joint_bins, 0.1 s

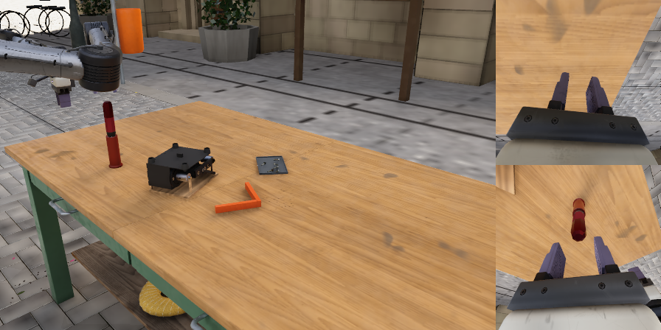R joints 77 30 -77 111 81 -100 11, 462 -83 1036, 0 0 -100, -93 37 0, 50. L joints 67 55 -86 129 71 -87 75, 380 219 936, 0 0 -100, -1 100 0, 32. Torso joints 369. Base. Camera 78 -1546 1363, 50 78 -39, 84 -54 -2

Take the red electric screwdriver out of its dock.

127 128 127 128 127 129 128 135 128 128 128 128 128 128 128 86 128 128 128 128
